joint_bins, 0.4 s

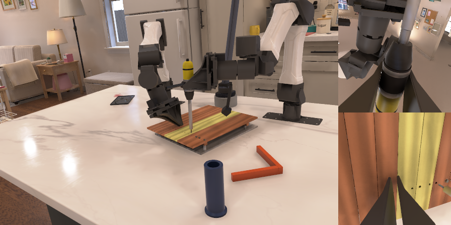R joints 35 36 76 54 71 38, 378 21 55, 0 39 -92, 1 92 39, 8. L joints 11 -5 140 -47 36 0, 416 93 200, 43 -90 2, 90 43 2, 32. Camera 1110 585 411, -73 -60 -32, -61 79 -10

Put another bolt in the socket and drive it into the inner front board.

128 128 128 128 128 128 28 129 125 127 134 128 127 90
